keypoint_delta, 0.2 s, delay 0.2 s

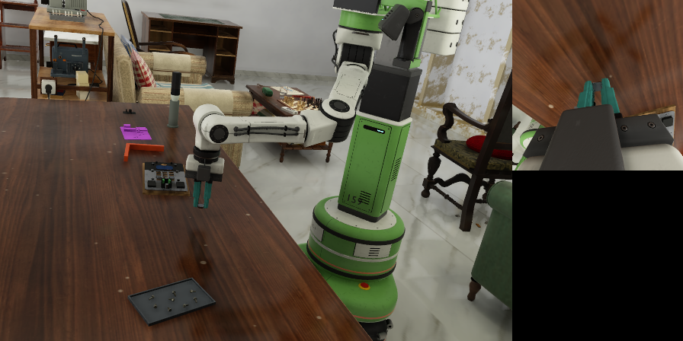R -70 576 1210, 0 100 0, -100 0 -1, 16. Base. Camera 629, 5 36 93, 99 -13 0

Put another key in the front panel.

R458491588485501502517501500 B500500500
